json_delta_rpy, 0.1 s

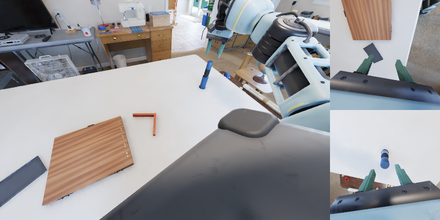R 561 -634 994, 0 0 -100, 97 26 0, 56. L 411 311 1005, 21 0 -98, -88 43 -19, 62. Base. Head -35 50. Camera 190 -44 1268, 53 -37 -77, -57 -82 0

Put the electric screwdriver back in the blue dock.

{"done": true}
